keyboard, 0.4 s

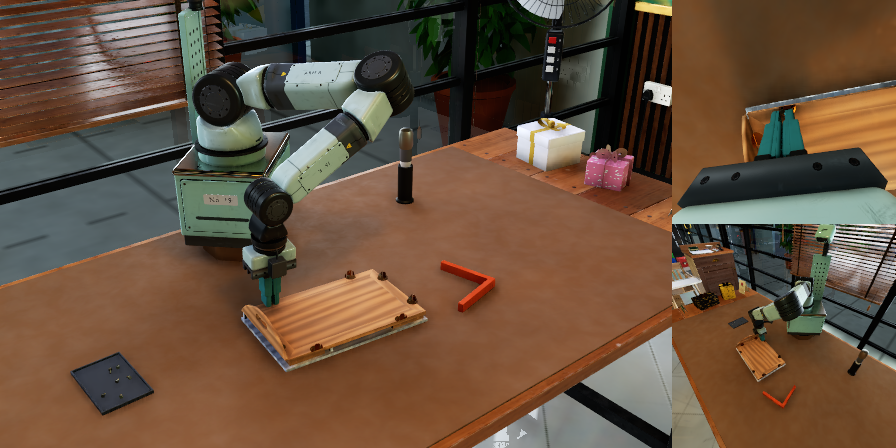R -151 832 1334, -5 100 8, 87 0 49, 6. Camera 875, -1 45 89, 100 2 0

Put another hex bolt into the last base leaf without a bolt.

> a1 f2 w1 x3
